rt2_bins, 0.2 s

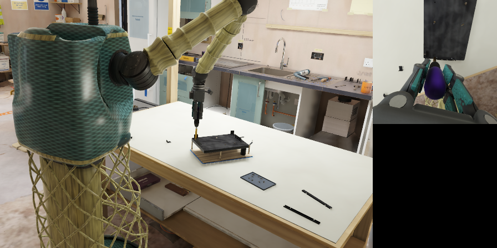R 542 -260 234, -2 0 -100, -80 -60 1, 32. Base. Camera -1014 -1028 800, 83 44 -34, 48 -87 4

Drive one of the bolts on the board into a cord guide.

0 126 126 128 128 128 128 254 128 128 128
